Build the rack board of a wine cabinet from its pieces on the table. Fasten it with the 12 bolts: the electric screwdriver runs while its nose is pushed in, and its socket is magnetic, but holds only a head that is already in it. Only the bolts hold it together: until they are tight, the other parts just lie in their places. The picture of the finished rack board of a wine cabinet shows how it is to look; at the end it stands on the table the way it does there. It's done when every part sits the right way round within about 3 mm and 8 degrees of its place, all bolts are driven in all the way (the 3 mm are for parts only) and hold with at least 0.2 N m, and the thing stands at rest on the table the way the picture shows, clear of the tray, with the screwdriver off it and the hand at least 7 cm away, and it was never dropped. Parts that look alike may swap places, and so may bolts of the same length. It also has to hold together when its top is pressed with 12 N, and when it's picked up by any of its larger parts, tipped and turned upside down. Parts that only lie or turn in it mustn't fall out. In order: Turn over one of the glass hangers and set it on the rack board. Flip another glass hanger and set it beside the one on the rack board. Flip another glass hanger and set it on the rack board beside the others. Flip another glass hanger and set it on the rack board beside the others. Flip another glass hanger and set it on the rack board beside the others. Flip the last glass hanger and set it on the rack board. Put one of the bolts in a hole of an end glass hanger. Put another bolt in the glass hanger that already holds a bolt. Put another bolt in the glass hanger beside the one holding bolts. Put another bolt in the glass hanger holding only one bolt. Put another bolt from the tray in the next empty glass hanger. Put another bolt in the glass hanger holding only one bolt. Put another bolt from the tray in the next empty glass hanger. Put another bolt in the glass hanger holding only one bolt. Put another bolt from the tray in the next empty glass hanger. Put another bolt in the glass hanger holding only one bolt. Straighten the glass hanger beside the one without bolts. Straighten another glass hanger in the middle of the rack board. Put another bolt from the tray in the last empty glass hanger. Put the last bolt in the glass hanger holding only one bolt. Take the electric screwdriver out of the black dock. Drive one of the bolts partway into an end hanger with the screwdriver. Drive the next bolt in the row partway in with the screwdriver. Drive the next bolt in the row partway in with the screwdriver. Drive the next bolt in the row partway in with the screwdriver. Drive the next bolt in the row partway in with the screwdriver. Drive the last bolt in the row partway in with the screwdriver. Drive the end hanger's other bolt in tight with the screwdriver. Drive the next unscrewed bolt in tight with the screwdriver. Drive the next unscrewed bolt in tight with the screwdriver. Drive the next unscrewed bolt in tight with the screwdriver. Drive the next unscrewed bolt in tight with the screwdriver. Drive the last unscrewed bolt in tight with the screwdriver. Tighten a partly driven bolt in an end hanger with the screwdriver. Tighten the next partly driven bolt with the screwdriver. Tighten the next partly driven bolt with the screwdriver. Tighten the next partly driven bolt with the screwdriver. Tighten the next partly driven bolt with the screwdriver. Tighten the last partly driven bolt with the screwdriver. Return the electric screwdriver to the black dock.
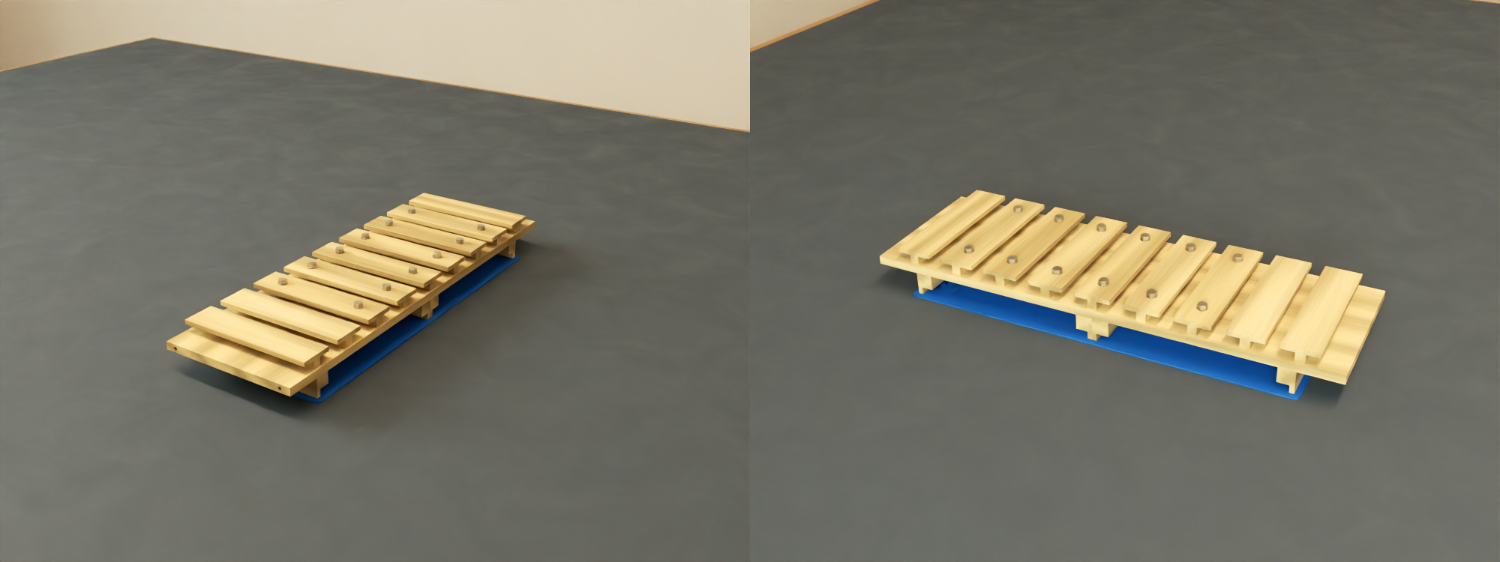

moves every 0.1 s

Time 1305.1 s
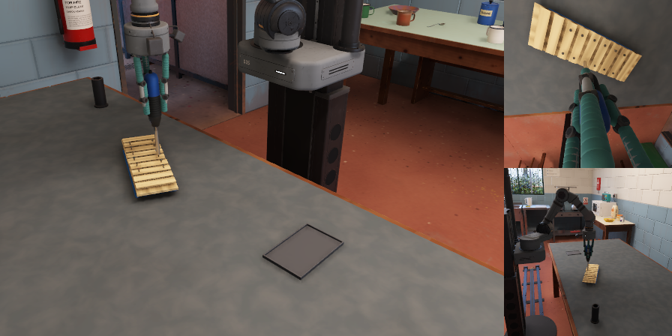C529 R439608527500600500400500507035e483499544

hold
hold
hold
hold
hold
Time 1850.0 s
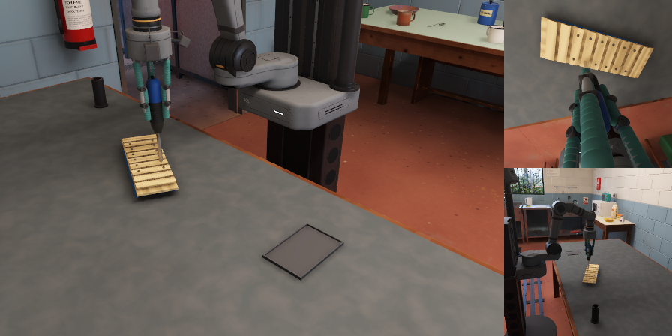C529 R441610519501600499403501523035e478519563

hold
hold
R500501501
R500503501
R500505500
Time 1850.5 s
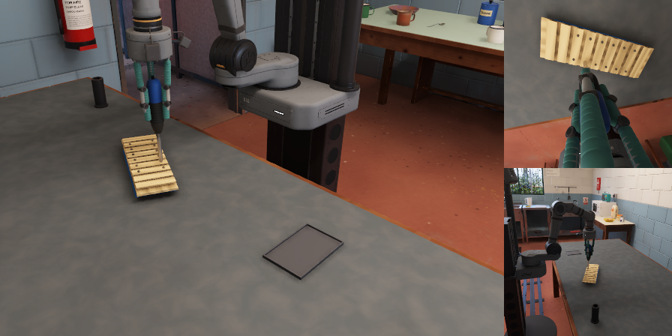C529 R442610520500600499403501523035e478519563

hold
R499503500
R499503500
R499504500
hold
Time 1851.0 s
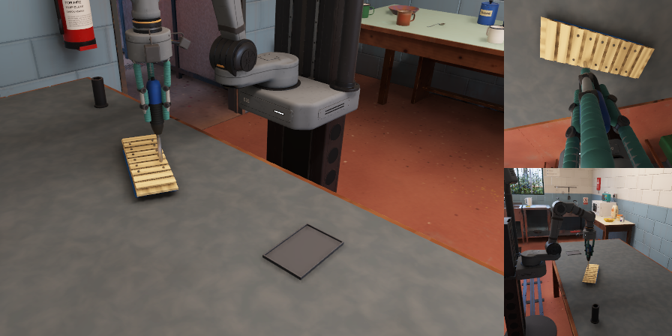C529 R441611519501600499403501523035e478519562

hold
R500504500
hold
hold
R499504500
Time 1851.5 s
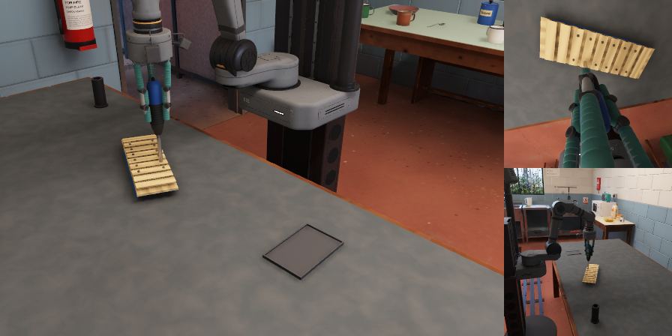C529 R442611519501600499403501523035e478519562

hold
hold
hold
R500504500
hold
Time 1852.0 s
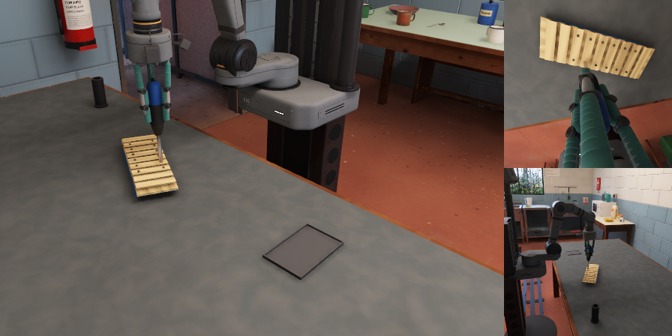C529 R441611519501600499403501523035e478519562

R499504500
R499504500
hold
hold
hold
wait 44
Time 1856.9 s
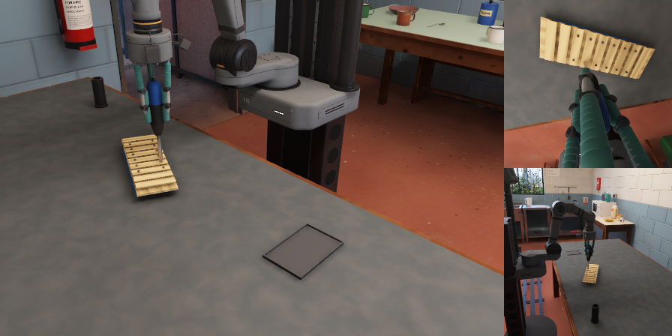C529 R441611519501600499403501523035e478519562

hold
hold
hold
hold
hold
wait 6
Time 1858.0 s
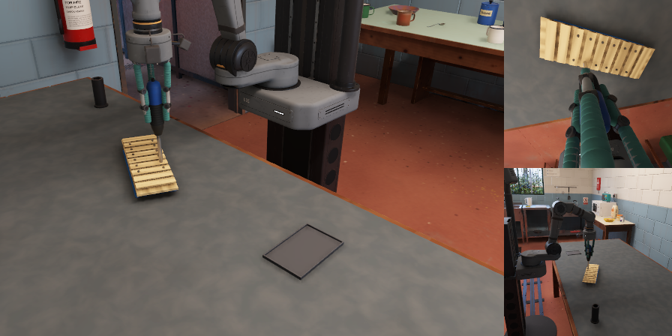C529 R441611519501600499403501523035e478519562

R499505500500499500500
R499504500500496500500
R500502500501493501500
R500490501501495501500
R499478502
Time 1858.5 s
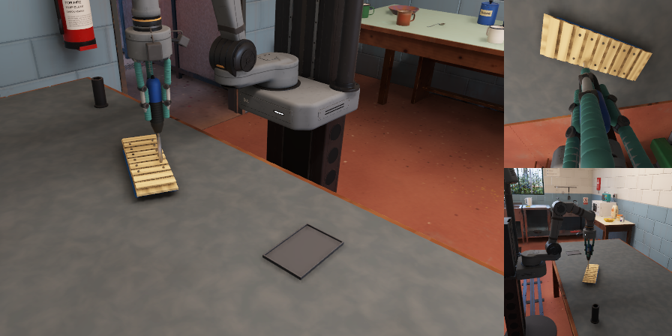C529 R441608520500600500401500517035e478519563

R499480502
R500489501
R496499505500501500500
R491502511500503500500
R489503515500505500500
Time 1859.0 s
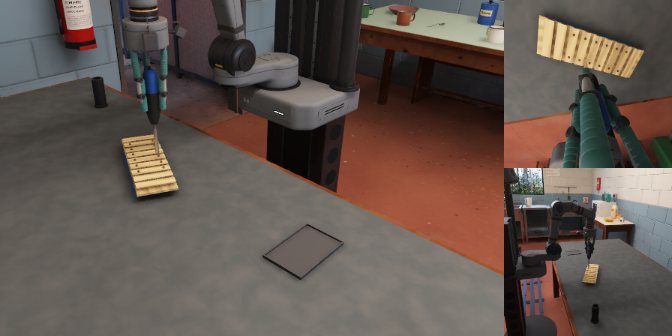C529 R439605523500600500402500519035e478519565

R491503514500504500500
R495502508501502500500
hold
hold
hold
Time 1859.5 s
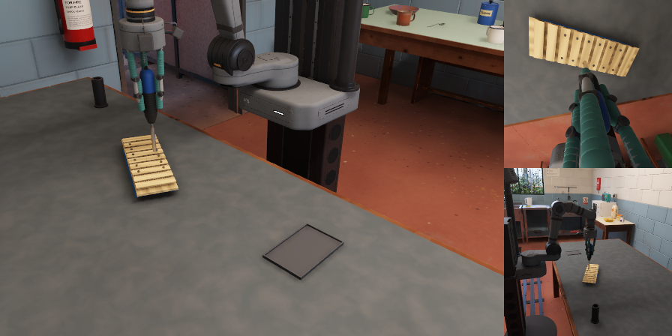C529 R437606526500600501403500522035e477519566

R500499500
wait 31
R500500500500503500500
R501500500500508500500
R502501500499513500500
R502501501499517500500
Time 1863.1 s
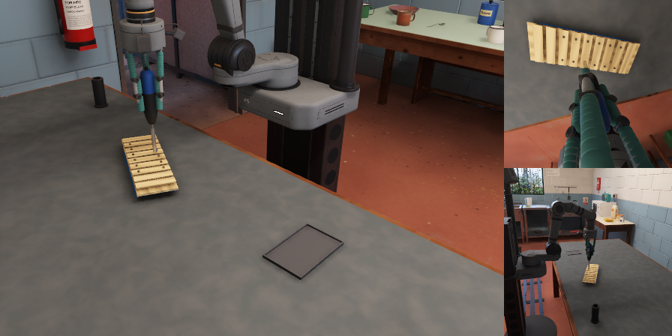C529 R437607526500600500406500533035e478519566

R503501502500519500500
R503501501500520500500
R503501501500520500500
R504501502500519500500
R503501501500517500500
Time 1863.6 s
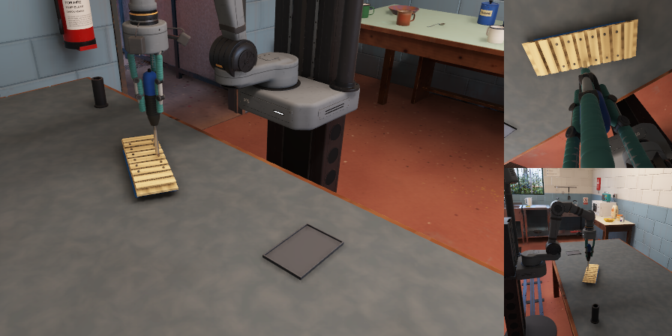C529 R439608527500600500423500564035e480519566

R502501501500513500500
R502500500500507500500
R501499500
hold
hold
hold
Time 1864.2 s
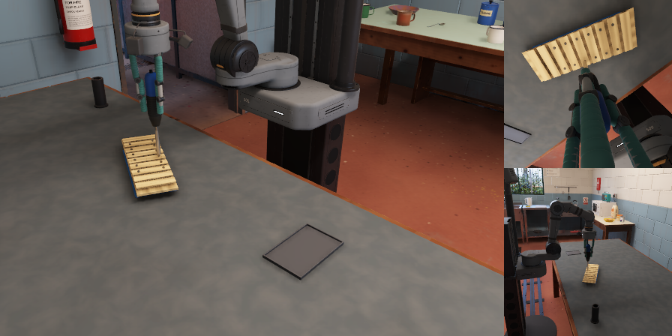C529 R439608527500600500432500573035e481519565

hold
hold
hold
R500499500500501500500
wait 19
R500499501
hold
hold
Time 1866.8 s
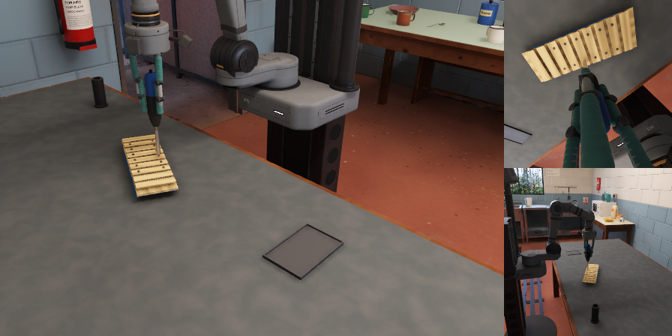C529 R439608527500600500433500574035e481519566

hold
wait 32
R500501500
R500503500e498504502
R500503500
hold
